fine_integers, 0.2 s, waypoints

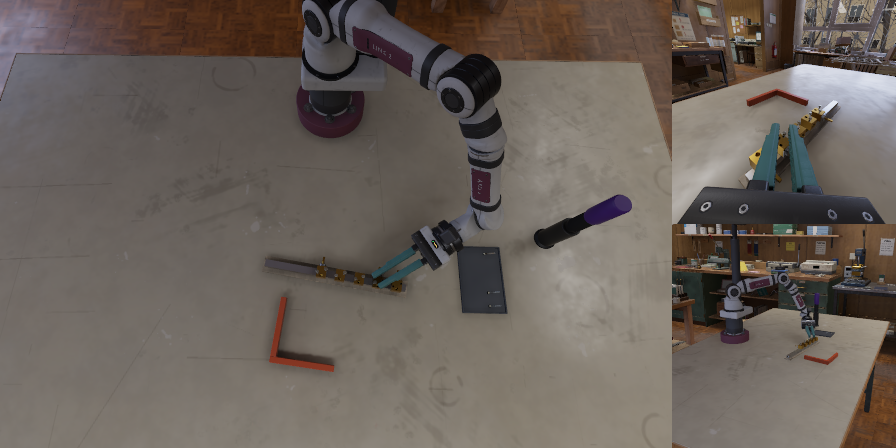R 447 109 60, 49 -83 -26, -87 -49 -4, 13. Camera 559 9 781, -30 1 -95, -1 100 1
44667,10905,6001,18165,-10932,14191,1296

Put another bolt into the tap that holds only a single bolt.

43952,13489,7810,18919,-11576,13411,1296
